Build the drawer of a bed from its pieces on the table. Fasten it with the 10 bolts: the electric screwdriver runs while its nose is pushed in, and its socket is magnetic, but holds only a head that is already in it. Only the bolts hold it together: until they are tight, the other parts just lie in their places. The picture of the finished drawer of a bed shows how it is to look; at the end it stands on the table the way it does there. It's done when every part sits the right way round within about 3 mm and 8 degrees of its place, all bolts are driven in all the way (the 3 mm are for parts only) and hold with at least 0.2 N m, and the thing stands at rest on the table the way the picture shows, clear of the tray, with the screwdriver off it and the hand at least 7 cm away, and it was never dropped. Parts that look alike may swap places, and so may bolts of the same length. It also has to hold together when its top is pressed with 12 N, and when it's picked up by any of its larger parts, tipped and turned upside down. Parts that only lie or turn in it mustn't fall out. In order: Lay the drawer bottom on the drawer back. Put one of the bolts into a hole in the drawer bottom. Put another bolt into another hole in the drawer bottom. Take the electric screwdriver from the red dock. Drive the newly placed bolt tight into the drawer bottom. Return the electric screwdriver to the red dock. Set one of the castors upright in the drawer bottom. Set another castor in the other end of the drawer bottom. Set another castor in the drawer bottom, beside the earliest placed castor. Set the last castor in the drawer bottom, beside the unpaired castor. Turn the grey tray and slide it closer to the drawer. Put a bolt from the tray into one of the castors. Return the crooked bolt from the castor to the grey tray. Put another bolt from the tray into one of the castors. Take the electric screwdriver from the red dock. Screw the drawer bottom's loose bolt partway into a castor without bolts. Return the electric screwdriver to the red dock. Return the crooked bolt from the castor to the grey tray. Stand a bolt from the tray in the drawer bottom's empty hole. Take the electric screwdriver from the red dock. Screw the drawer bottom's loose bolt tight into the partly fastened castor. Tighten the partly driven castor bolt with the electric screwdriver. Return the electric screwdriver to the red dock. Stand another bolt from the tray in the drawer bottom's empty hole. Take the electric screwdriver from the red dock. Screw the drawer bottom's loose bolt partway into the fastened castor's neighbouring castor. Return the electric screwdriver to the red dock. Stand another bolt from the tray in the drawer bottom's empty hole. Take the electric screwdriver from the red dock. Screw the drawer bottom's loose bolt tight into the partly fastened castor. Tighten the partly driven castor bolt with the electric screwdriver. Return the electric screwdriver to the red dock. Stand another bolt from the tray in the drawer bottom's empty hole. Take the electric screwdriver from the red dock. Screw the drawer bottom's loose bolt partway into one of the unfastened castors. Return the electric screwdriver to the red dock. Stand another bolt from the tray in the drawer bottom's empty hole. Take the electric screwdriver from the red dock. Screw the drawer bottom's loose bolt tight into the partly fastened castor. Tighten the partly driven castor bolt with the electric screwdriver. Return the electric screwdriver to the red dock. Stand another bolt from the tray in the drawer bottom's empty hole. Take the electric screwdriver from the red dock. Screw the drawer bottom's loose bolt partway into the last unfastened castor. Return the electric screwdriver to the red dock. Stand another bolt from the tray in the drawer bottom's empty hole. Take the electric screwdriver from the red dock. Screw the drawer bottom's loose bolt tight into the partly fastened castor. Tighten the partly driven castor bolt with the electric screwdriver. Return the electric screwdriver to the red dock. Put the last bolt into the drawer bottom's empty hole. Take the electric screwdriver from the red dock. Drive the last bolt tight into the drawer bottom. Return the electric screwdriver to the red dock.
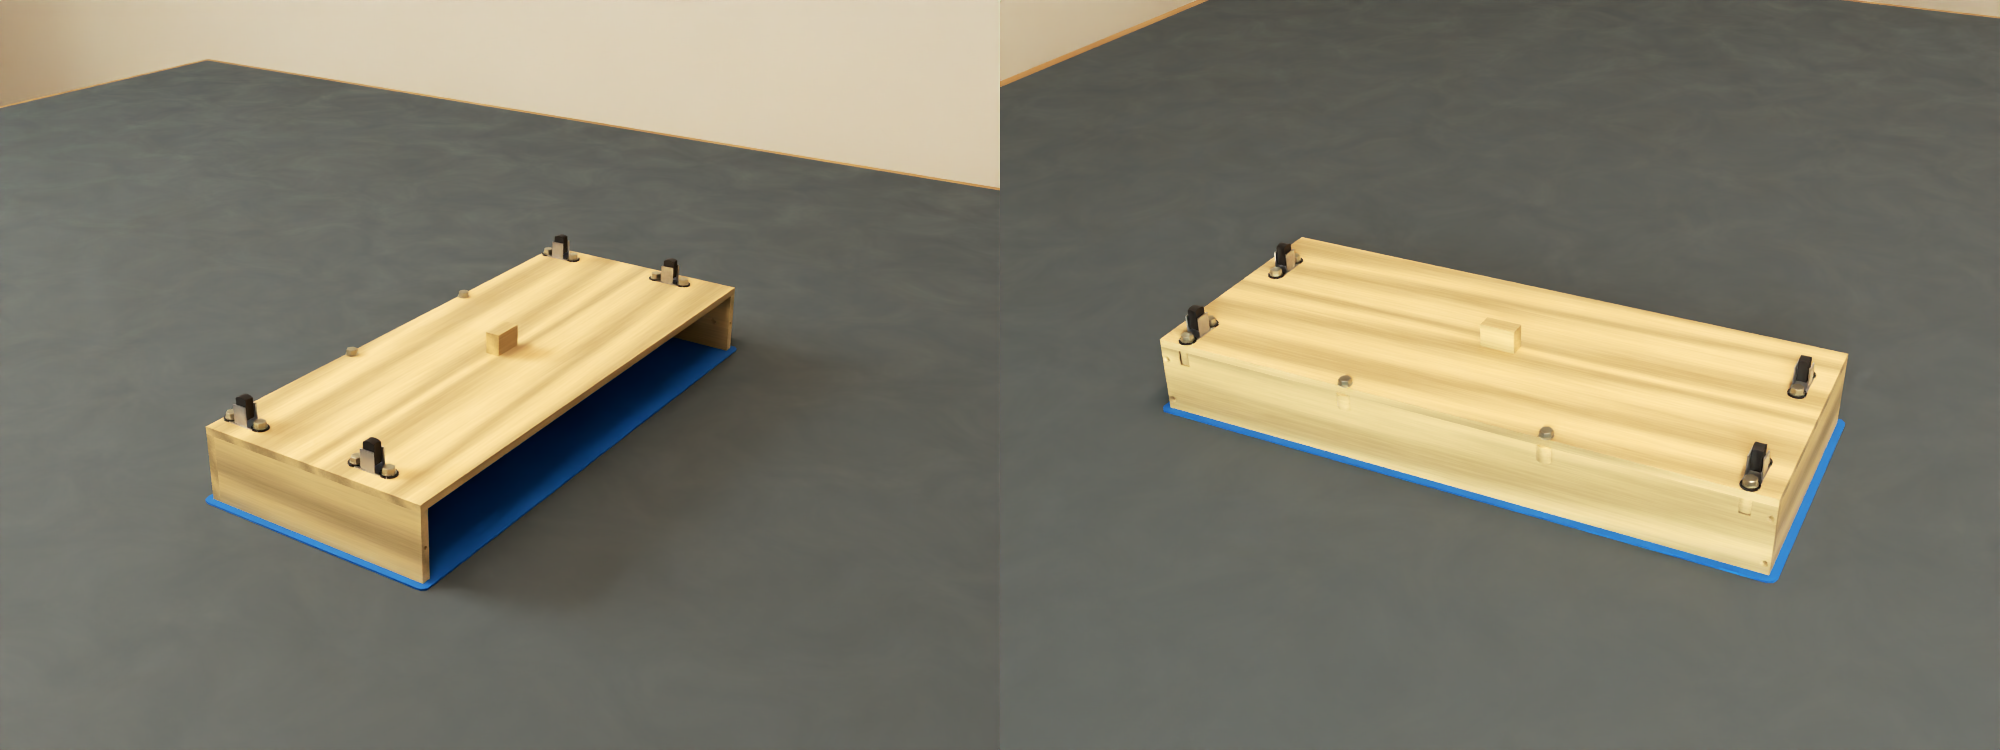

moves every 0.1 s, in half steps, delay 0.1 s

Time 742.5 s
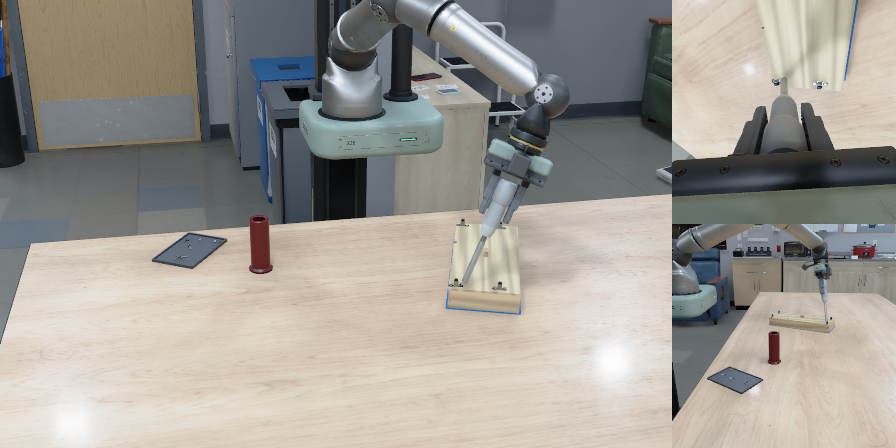C523 R567653613464592484592533480035e525564678

R486480493507500484500e458496496
R482478491509500482500
R480480491507500484500
R484484493506500485500
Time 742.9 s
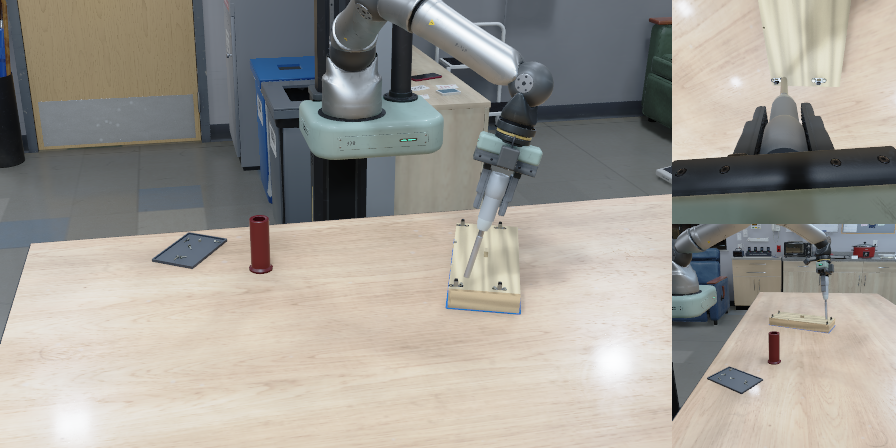C523 R564648611476597490596522482035e515563677

R488486495505500488500
R492490494504500492500
R496494498
hold
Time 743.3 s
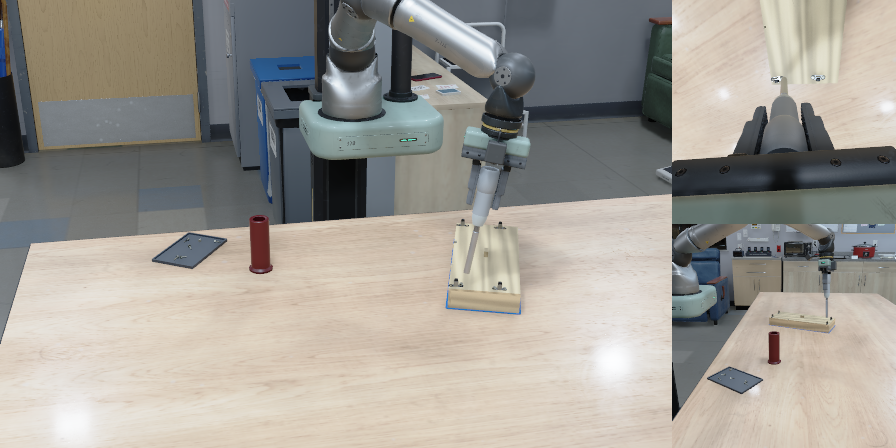C523 R561646610484598493597515483035e511563677

R500498500
hold
hold
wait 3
R493486504500502500500
